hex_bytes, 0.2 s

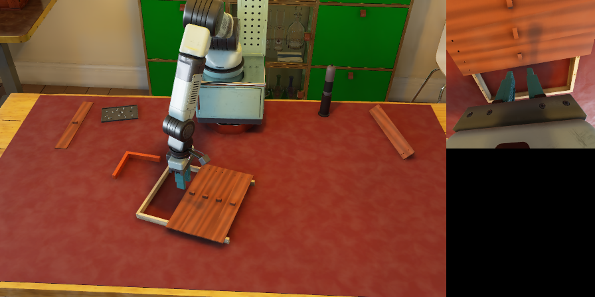R -134 1059 1098, 0 100 0, -34 0 -94, 28. Camera 1129, 0 64 77, 100 1 0

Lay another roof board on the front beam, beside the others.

5D779F7AE7FB8007D8B40
